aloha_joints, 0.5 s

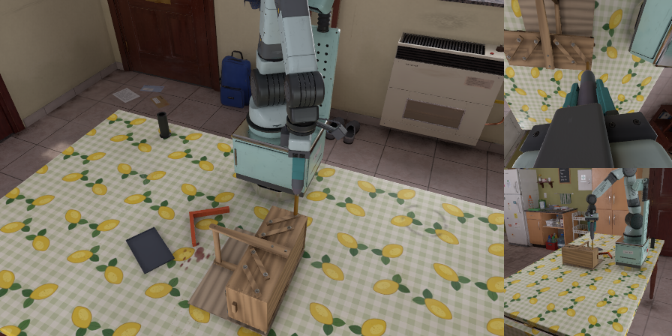R joints -37 5 -3 128 1 48 108, 273 155 1087, -1 0 -100, -96 -26 1, 32. Camera 1009 379 1735, -69 -33 -64, -42 91 -2
[-0.645, 0.079, -0.056, 2.235, 0.013, 0.831, 1.882, 0.34]

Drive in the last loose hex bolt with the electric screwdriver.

[-0.645, 0.083, -0.056, 2.243, 0.011, 0.816, 1.884, 0.19]
